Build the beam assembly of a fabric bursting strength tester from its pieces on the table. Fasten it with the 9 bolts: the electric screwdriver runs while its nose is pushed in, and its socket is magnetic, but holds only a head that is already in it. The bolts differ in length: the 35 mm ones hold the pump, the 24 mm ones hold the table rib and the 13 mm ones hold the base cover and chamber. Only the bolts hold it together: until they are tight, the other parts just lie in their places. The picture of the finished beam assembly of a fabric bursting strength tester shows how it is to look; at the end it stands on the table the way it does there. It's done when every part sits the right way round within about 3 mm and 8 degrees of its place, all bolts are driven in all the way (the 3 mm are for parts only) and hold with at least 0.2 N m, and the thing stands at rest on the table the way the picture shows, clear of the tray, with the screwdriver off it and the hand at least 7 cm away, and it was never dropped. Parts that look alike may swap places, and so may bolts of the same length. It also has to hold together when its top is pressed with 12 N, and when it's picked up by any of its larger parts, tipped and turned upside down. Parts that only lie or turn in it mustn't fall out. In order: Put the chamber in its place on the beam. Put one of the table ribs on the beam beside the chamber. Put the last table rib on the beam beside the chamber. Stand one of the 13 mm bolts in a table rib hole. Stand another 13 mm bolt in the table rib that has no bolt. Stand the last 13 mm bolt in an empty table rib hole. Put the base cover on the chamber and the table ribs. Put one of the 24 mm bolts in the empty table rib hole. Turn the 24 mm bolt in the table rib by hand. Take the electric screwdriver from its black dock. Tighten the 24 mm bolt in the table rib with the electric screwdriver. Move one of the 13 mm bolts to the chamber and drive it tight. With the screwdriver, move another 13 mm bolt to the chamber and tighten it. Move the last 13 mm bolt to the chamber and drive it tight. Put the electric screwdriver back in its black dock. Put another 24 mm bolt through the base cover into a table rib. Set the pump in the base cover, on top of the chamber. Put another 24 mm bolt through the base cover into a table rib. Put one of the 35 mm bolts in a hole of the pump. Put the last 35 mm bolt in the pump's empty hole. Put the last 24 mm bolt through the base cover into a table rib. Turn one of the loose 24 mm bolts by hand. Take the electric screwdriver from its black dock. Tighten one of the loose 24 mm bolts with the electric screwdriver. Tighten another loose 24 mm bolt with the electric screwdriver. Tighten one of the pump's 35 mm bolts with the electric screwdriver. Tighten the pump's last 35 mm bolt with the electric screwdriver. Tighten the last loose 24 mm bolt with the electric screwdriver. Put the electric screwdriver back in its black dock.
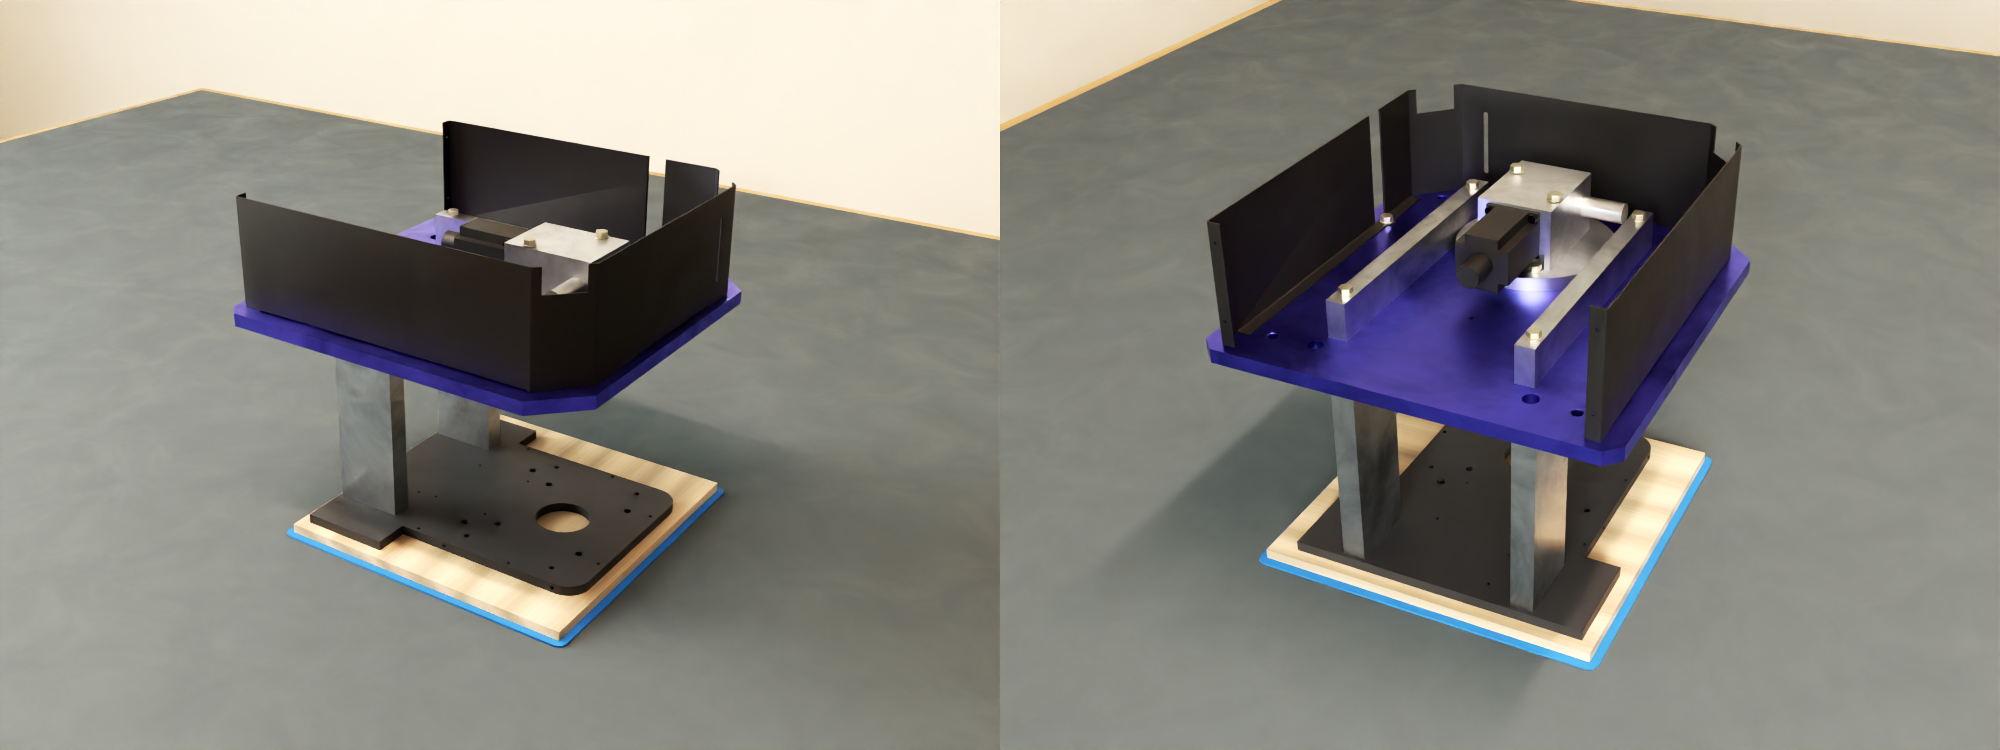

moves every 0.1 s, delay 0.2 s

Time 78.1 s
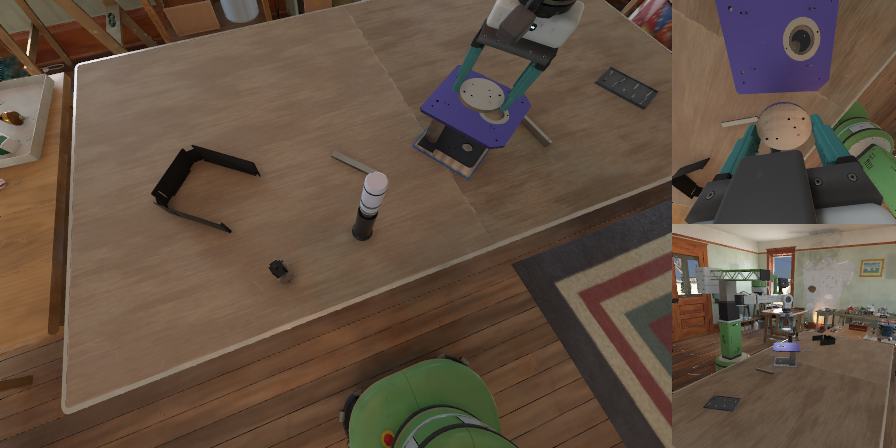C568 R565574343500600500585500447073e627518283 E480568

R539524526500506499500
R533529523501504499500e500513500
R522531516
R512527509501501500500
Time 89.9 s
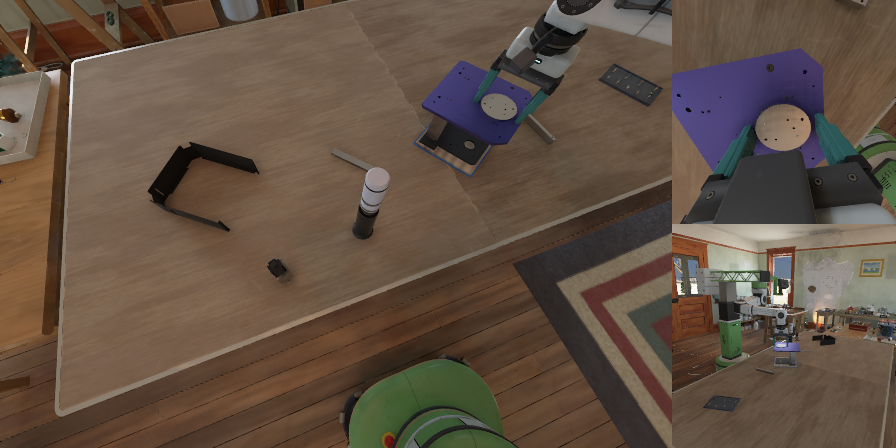C568 R585594357500600500579500438084e628527282 E480568

R487483499501497501500
R475482498502492503460
R462487497505483506460e498499503
R453495497507475509460
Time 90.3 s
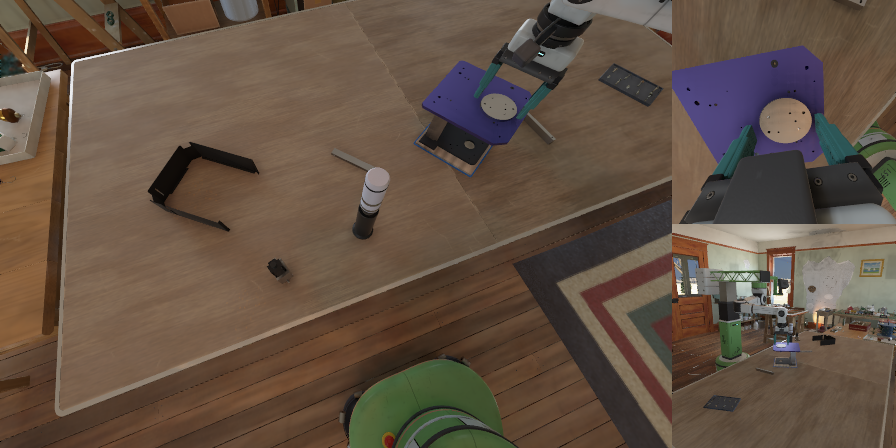C568 R581588356499600501581502441084e628525283 E480568

R448500496510470510500
R445502495512468510500e497518500
R444504494514468510460
R445506493516469509466
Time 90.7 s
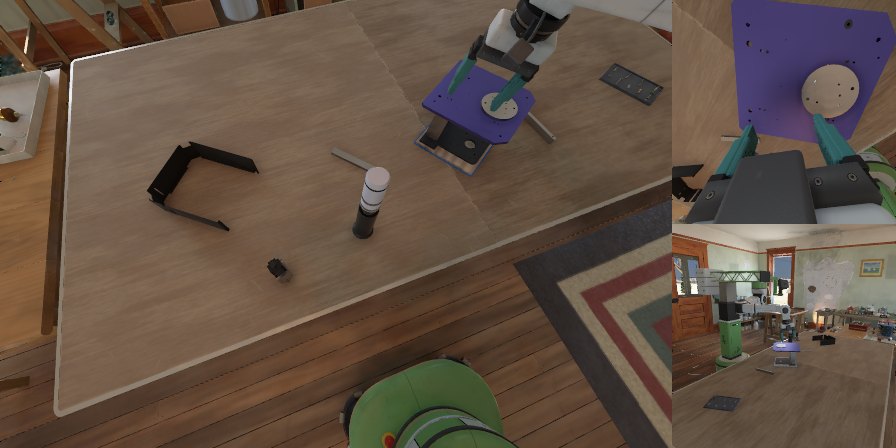C568 R561586355484598510596518476072e626530284 E480568

R445509491517469508500e494524501
R446509490519470507500
R449513490520471506500
R451518490521471505500e490531497
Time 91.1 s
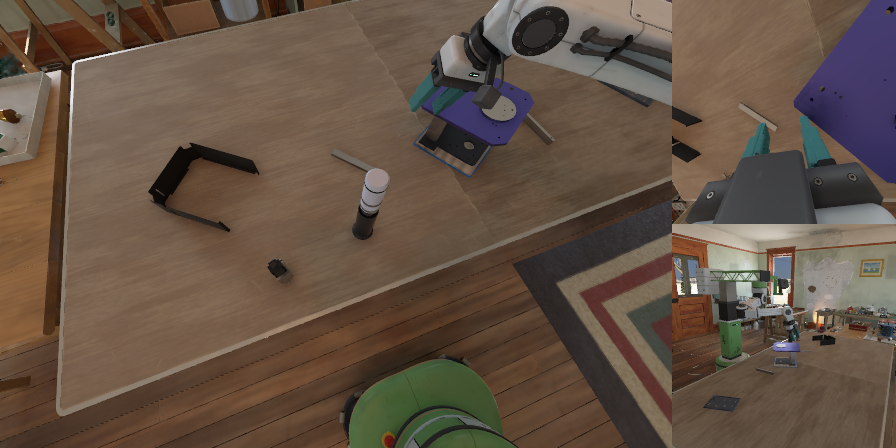C568 R534590351463590522590529533033e623541284 E480568

R455525490523472504500
R460529490524474504500
R470533492522478503500e492534487
R480535494519482502500
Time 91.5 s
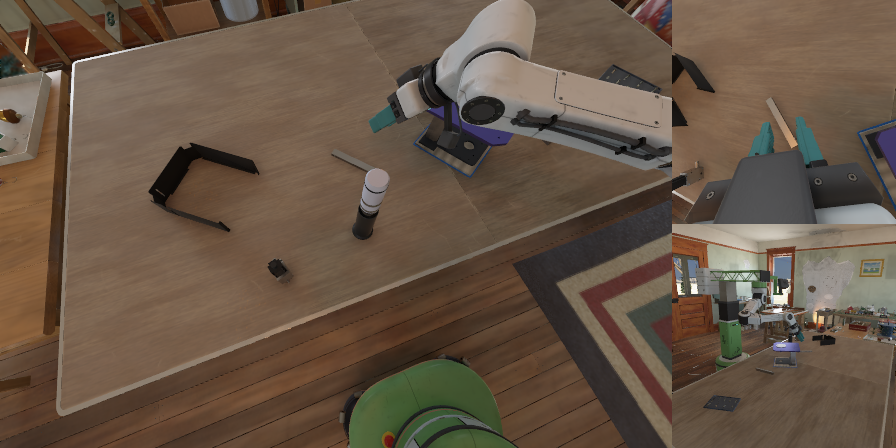C568 R514600346446578531565515574033e619556282 E480568

R489534497513489501500
R495530500506495501500
R498520501
R500511501501500500500
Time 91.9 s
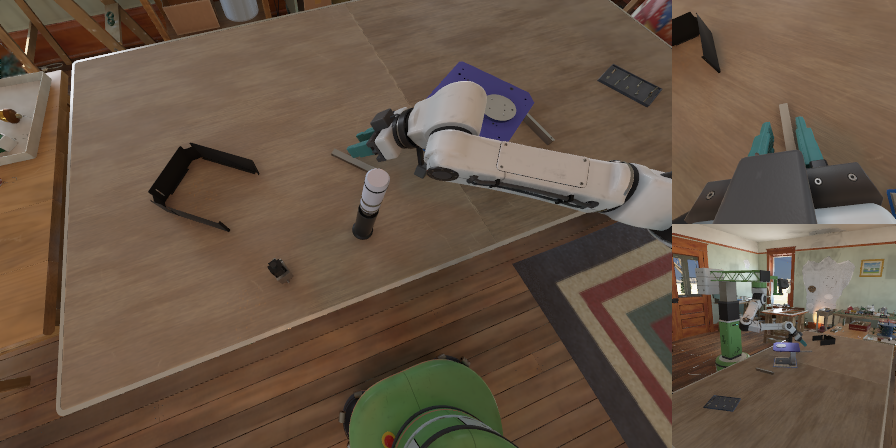C568 R508614345439571535550500586033e616566277 E480568

R501507500
R501505500
hold
hold
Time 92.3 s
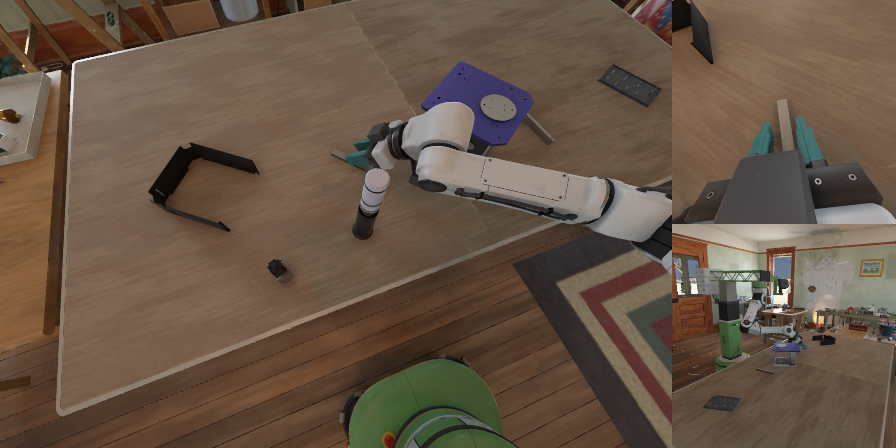C568 R508618345438570536550499587033e615569276 E480568

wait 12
R500504500
R499509499
R499511499
R499509500
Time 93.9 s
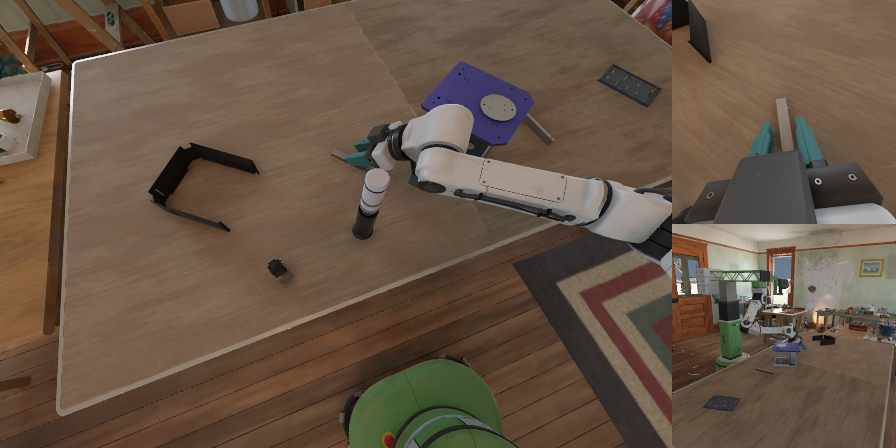C568 R508619345439570536550500586033e614570276 E480568

R500506501
hold
hold
R500499500500500500466
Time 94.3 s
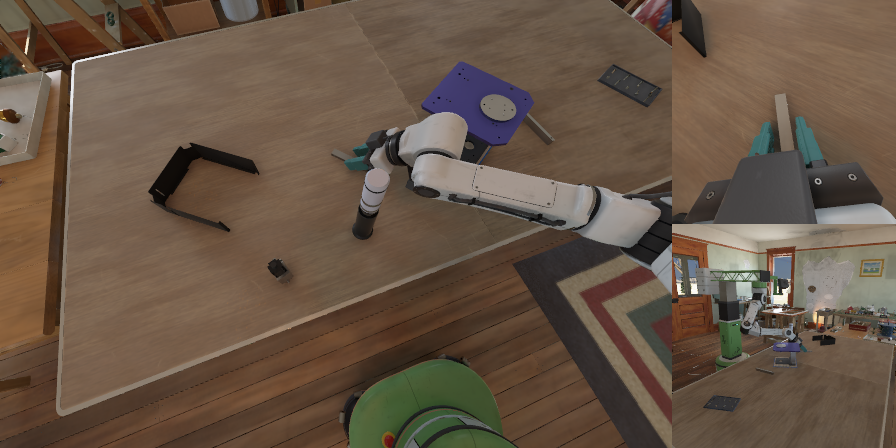C568 R508623345439570536550500586033e613571275 E480568

hold
hold
hold
hold
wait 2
